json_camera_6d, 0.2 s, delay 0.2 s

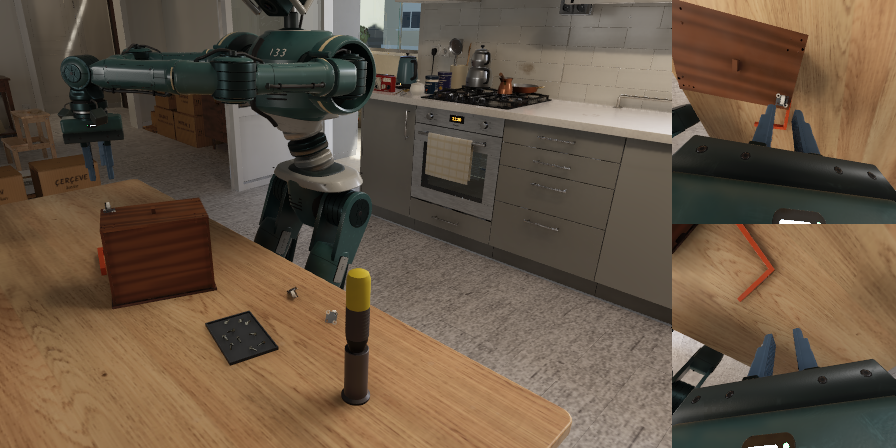R -630 -167 1318, -2 93 38, -100 0 -4, 26. L -498 -107 1062, 0 93 38, -93 14 -35, 24. Base. Camera 577, 1 -93 -38
{"right": {"position": [-0.630, -0.167, 1.318], "rotation": [0.035, 0.376, -0.926, -0.999, -0.004, -0.039], "gripper": 0.026}, "left": {"position": [-0.498, -0.107, 1.062], "rotation": [0.374, 0.348, -0.860, -0.928, 0.141, -0.346], "gripper": 0.024}, "base": [0.000, 0.000, 0.000]}

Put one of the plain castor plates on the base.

{"right": {"position": [-0.630, -0.168, 1.317], "rotation": [0.035, 0.376, -0.926, -0.999, -0.004, -0.039], "gripper": 0.026}, "left": {"position": [-0.498, -0.112, 1.061], "rotation": [0.374, 0.349, -0.859, -0.927, 0.143, -0.346], "gripper": 0.024}, "base": [0.000, 0.000, 0.000]}
